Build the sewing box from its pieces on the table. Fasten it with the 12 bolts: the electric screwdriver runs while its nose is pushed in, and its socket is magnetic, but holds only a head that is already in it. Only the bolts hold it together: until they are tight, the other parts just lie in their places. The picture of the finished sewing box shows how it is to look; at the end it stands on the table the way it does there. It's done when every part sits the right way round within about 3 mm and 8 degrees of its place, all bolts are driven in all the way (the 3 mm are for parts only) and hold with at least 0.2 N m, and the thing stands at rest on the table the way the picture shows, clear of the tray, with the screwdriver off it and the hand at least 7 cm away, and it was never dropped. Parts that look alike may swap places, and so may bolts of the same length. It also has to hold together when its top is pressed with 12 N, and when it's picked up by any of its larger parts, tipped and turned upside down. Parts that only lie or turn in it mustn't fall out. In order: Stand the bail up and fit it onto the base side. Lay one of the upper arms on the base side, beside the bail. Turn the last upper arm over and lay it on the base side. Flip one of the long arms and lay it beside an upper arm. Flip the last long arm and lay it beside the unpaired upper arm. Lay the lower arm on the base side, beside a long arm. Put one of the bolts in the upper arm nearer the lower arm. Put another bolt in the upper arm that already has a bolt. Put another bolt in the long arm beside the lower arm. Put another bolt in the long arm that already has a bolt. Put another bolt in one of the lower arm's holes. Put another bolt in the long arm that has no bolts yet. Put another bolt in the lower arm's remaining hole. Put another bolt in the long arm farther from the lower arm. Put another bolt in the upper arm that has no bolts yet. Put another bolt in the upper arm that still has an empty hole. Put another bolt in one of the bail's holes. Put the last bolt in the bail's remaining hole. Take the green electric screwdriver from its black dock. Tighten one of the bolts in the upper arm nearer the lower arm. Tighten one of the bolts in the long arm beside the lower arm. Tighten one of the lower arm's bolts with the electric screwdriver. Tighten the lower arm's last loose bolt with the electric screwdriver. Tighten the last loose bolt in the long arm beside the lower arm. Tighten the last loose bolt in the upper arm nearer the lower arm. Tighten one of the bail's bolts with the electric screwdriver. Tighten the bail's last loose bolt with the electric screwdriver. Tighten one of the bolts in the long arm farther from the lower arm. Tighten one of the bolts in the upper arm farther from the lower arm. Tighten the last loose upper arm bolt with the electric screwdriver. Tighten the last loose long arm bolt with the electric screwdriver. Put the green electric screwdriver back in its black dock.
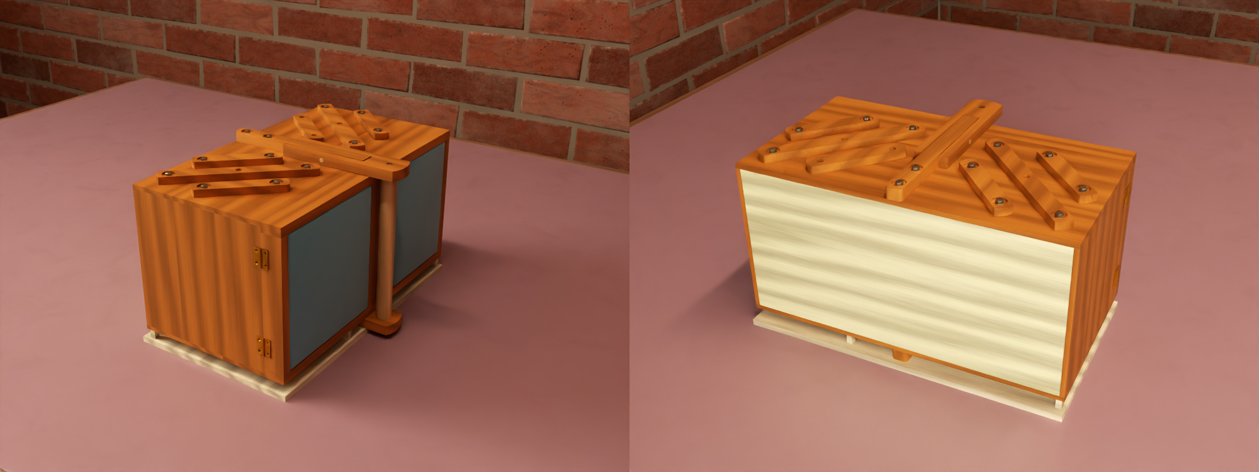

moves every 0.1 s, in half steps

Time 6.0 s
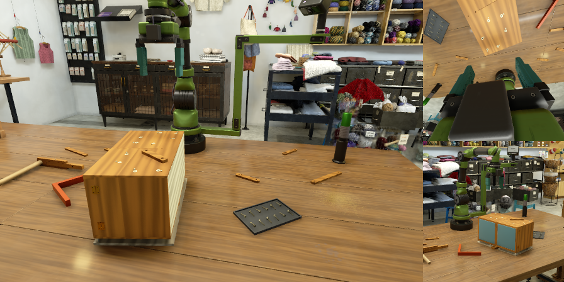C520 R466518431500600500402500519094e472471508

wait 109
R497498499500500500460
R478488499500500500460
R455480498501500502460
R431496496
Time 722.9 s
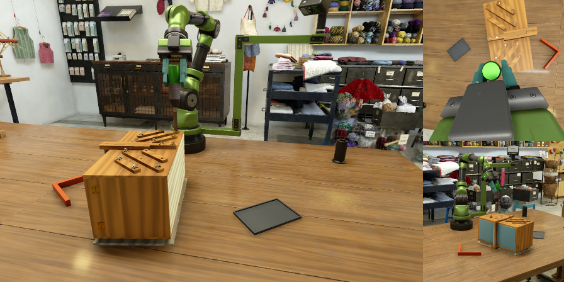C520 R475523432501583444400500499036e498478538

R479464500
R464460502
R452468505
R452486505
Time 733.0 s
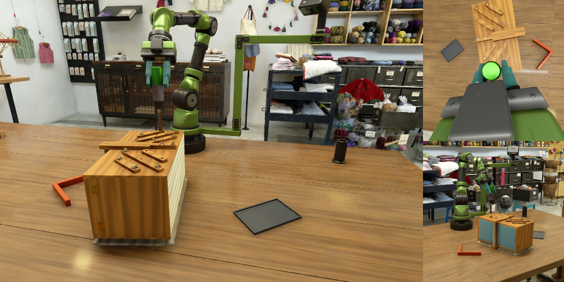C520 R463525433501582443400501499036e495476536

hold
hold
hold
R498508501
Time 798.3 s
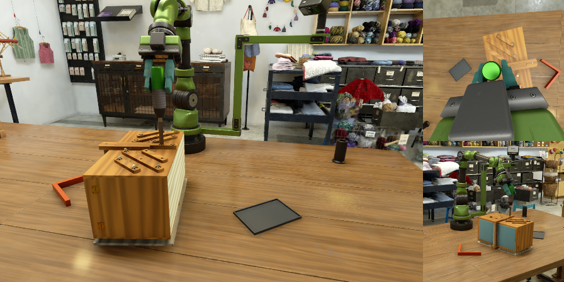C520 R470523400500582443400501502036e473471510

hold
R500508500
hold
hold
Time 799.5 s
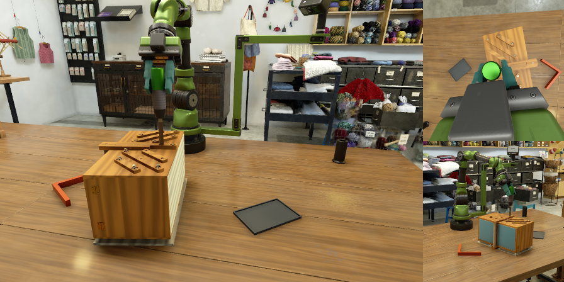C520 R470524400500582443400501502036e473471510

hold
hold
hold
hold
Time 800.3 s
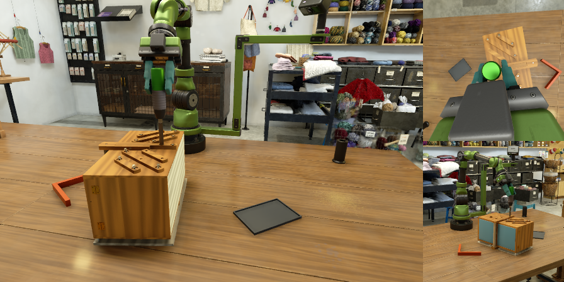C520 R470524400500582443400501502036e473471510

hold
R498510501
hold
hold
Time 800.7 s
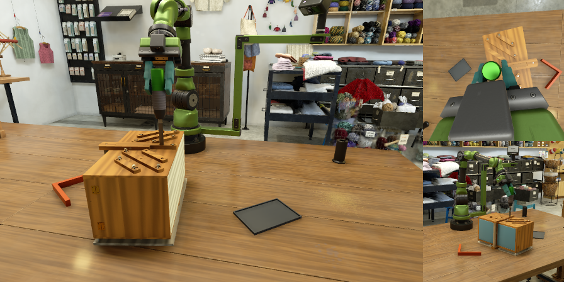C520 R470524400500582443400501502036e473471510

R499508498
hold
R500508500
hold
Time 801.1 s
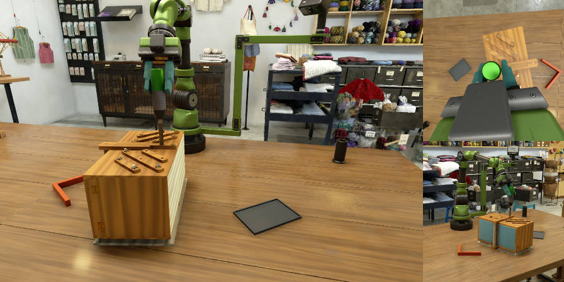C520 R470524400500582443400501502036e473471510

hold
hold
hold
hold
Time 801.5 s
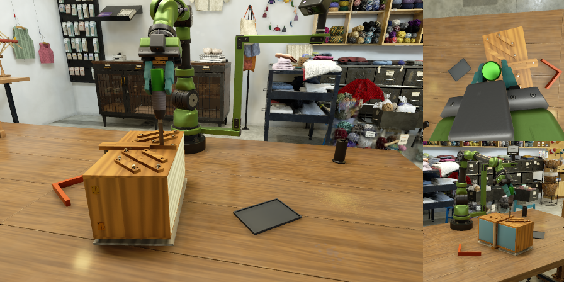C520 R470524400500582443400501502036e473471510

hold
R500510500
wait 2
R500508500
hold
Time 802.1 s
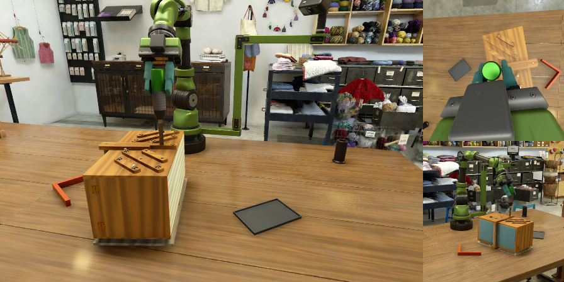C520 R470524400500582443400501502036e473471510

hold
hold
hold
hold
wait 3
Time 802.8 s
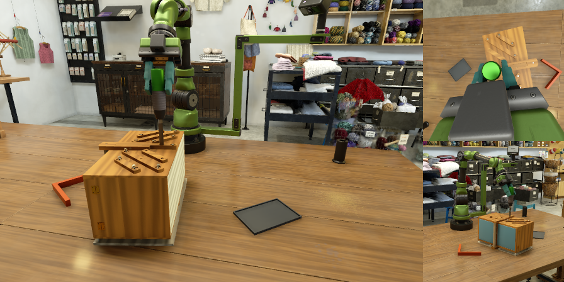C520 R470524400500582443400501502036e473471510

hold
hold
R500506500
R500498500
R500490500
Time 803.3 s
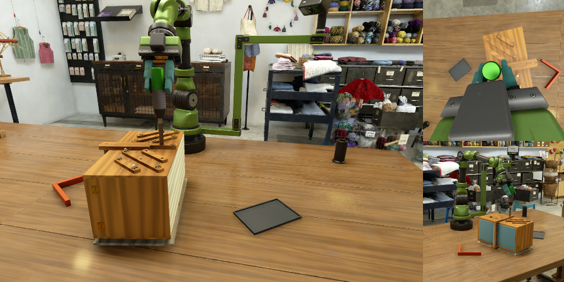C520 R470523400500582443400501502036e473471510

R500486500
R497478499
R485460495
R469452483
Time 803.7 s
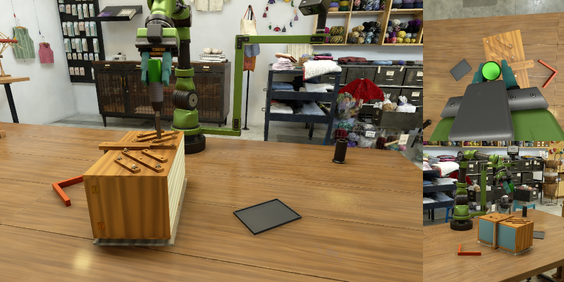C520 R469519399500582443400501502036e472471509

R449458472
R431472464497502499500e459508461
R431492464
R442506471
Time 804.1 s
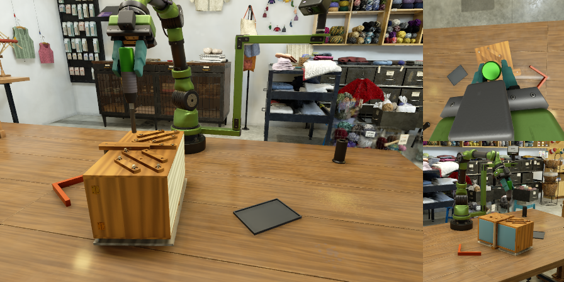C520 R454514391500582443400502503036e465472502

R468518481500500500500
R482522489
R493516495
hold
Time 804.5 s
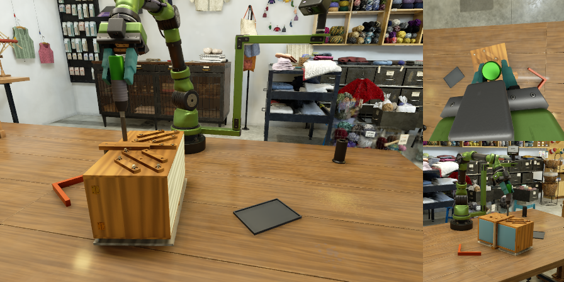C520 R451517389500582443400502503036e462473499

hold
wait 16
R500500500
R499510498
R497520499
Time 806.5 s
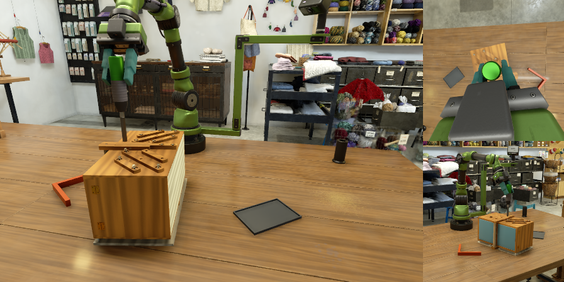C520 R451518389499582443400502503036e462473499

R497520499
R498514501
R500508500
R500506500
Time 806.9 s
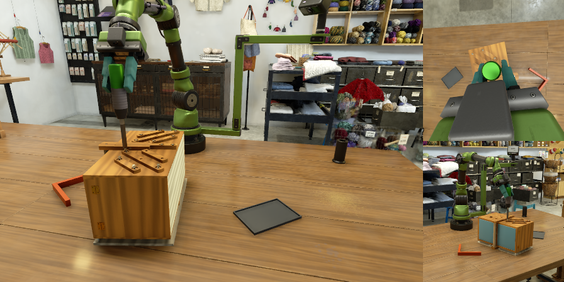C520 R450522389500582443400502503036e461473499

R503504501
R504502502
R504500502
R503500501
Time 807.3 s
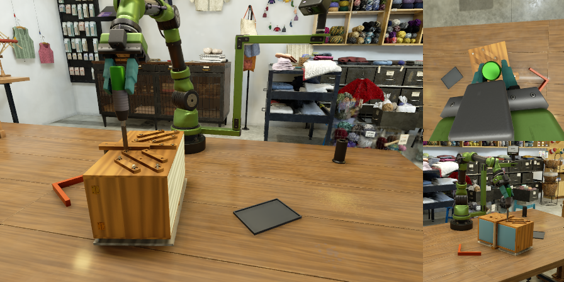C520 R451523389500582443400502503036e462473499

R501502502
R501504502
R500506500
R500510500
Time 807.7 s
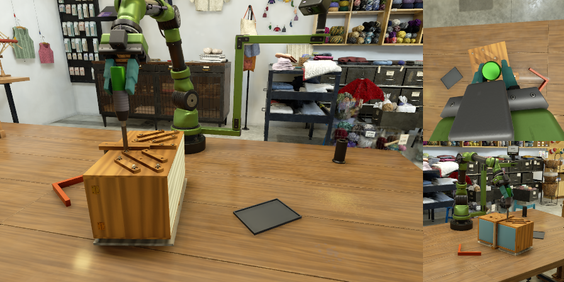C520 R451523389499582442400501503036e462473499

hold
R499510498
hold
hold
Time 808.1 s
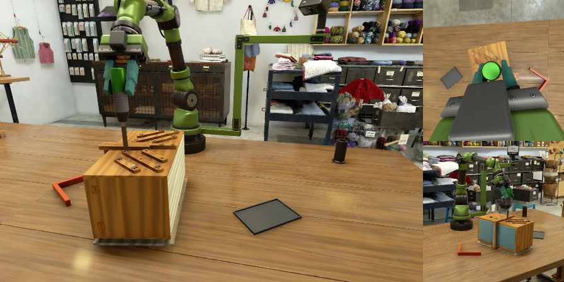C520 R451523389499582443400501503036e462473499

R500508500
hold
hold
hold
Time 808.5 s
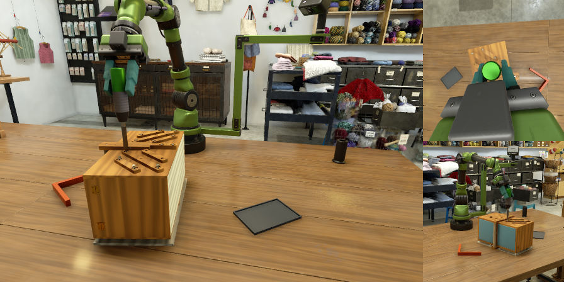C520 R451523389499582443400501503036e462473499

hold
hold
hold
hold
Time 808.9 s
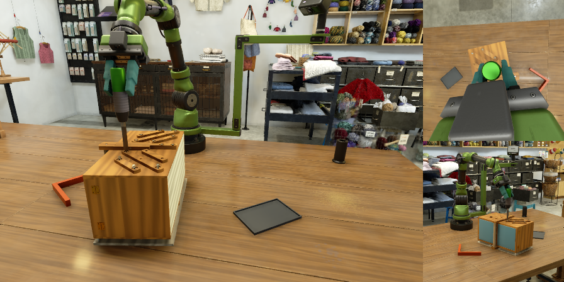C520 R451523389499582443400501503036e462473499

R500508500
hold
R500510500
hold
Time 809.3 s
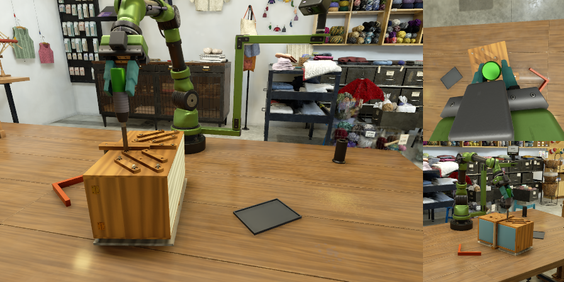C520 R451524389499582443400501503036e462473499

hold
hold
hold
R499510498
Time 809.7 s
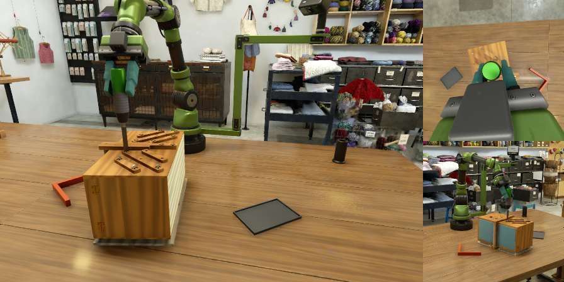C520 R451524389499582442400501503036e462473499

hold
hold
R500508500
hold
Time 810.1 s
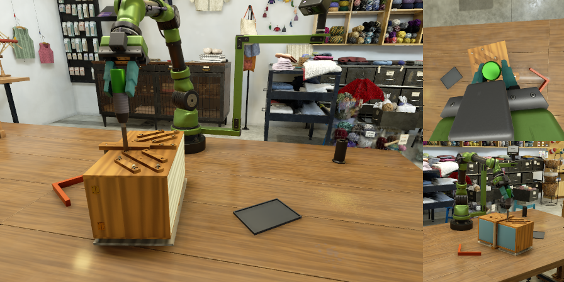C520 R451524389499582443400501503036e462473499

hold
hold
hold
hold
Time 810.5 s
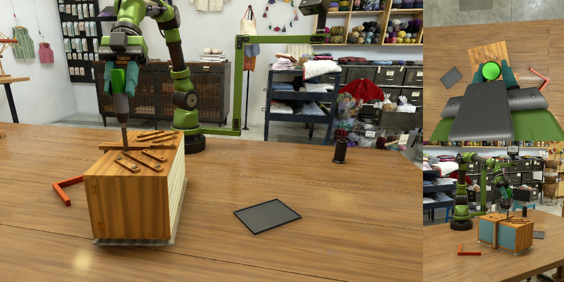C520 R451524389499582443400501503036e462473499

R500510500
R500512500
hold
hold
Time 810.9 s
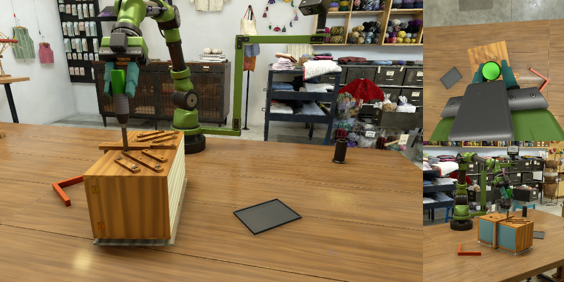C520 R451524389499582442400501503036e462473499

hold
hold
hold
hold
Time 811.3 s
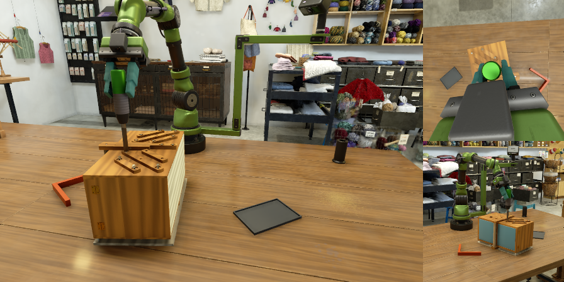C520 R451524389499582442400501503036e462473499

hold
R500510500
hold
hold
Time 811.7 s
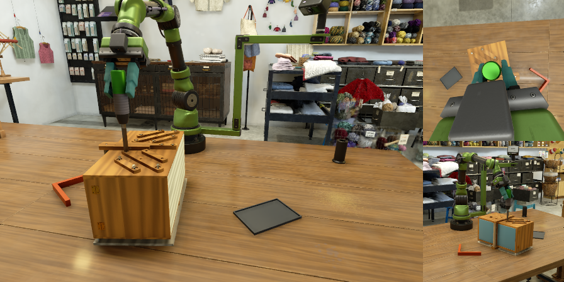C520 R451525389499582442400501503036e462473499

hold
hold
R500510500
hold
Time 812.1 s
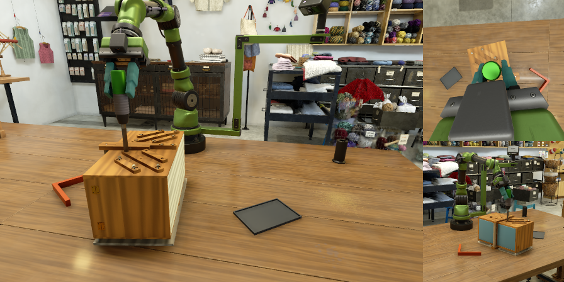C520 R451525389499582442400501503036e462473499

hold
R500510500
hold
hold
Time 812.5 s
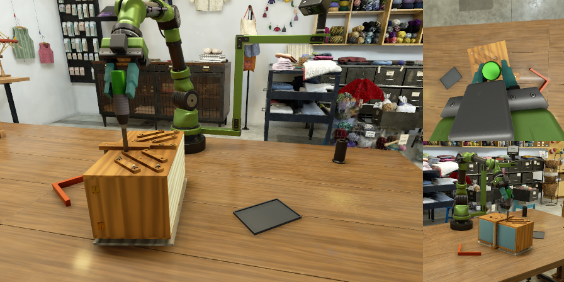C520 R451525389499582442400501503036e462473499

hold
hold
hold
hold
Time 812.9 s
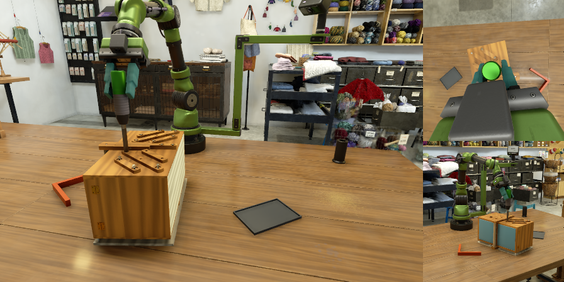C520 R451525389499582442400501503036e462473499

R500510500
hold
hold
hold
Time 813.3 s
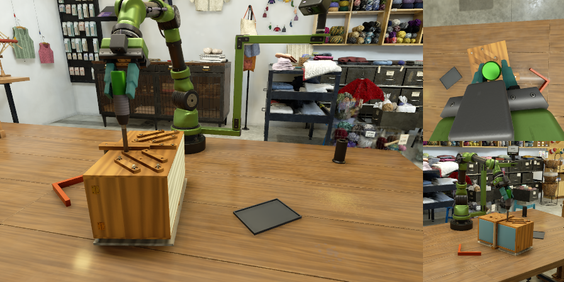C520 R451525389500582442400501502036e462473499

hold
hold
hold
hold
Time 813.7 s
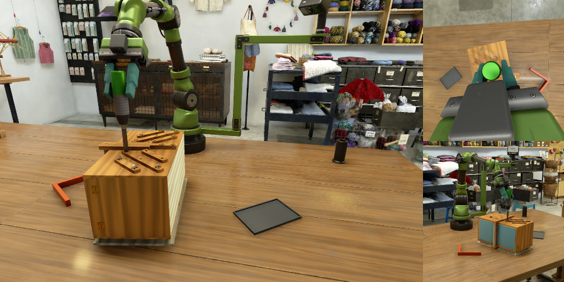C520 R451525389499582442400501503036e462473499

hold
hold
hold
hold
hold
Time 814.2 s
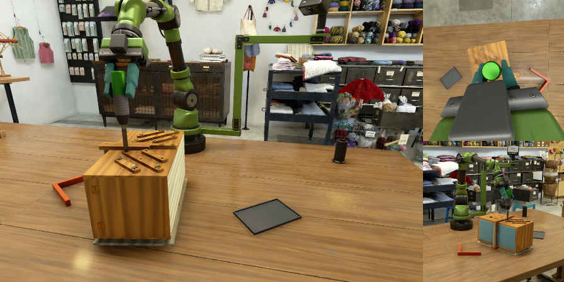C520 R451525389499582442400501503036e462473499

hold
hold
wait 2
R500502500
R500492500
